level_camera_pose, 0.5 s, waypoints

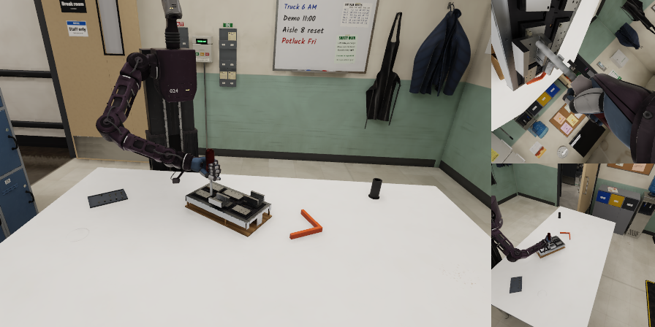R -84 482 966, 70 10 -71, 69 17 71, 0, tips 31 55 86, 16 28 62, 5 27 62, -7 23 59, -18 23 58. Base. Camera 671, 1 41 91, 100 -2 0
R479621491570510429569517571000t500500500i500500500m500500500r500500500l500500500 B500500500

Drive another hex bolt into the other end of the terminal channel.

R479619491570510429569517571000t498503498i502510483m500510485r499512483l499512479
